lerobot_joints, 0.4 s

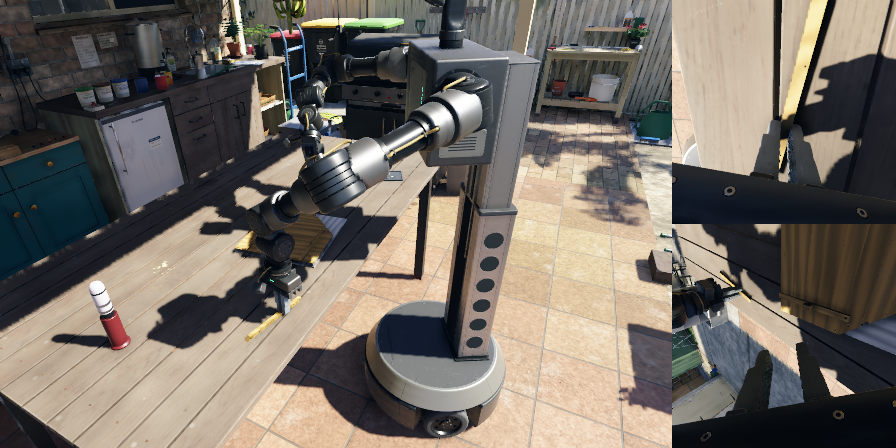R joints 84 37 -102 117 -35 -3 -14, 454 -48 213, 3 69 -72, -3 -72 -69, 26. L joints 79 37 -118 81 -55 -4 4, 528 348 16, 1 0 -100, 76 -65 0, 9. Torso joints 786. Base. Camera 375 1177 767, 0 -86 -51, -100 2 -4
{"right_j1.pos": 83.9, "right_j2.pos": 37.2, "right_j3.pos": -101.6, "right_j4.pos": 117.5, "right_j5.pos": -35.3, "right_j6.pos": -2.9, "right_j7.pos": -13.6, "right_grip.pos": 24, "left_j1.pos": 79.1, "left_j2.pos": 37.4, "left_j3.pos": -117.6, "left_j4.pos": 81.0, "left_j5.pos": -54.7, "left_j6.pos": -4.0, "left_j7.pos": 4.2, "left_grip.pos": 8, "t1.pos": 785.6, "forward.pos": 0.0, "left.pos": 0.0, "turn_left.pos": 0.0}

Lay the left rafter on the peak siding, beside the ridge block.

{"right_j1.pos": 82.6, "right_j2.pos": 34.9, "right_j3.pos": -102.3, "right_j4.pos": 115.5, "right_j5.pos": -33.6, "right_j6.pos": -1.9, "right_j7.pos": -16.1, "right_grip.pos": 24, "left_j1.pos": 79.0, "left_j2.pos": 37.3, "left_j3.pos": -117.6, "left_j4.pos": 80.9, "left_j5.pos": -54.7, "left_j6.pos": -4.0, "left_j7.pos": 4.2, "left_grip.pos": 0, "t1.pos": 785.8, "forward.pos": 0.0, "left.pos": 0.0, "turn_left.pos": 0.0}
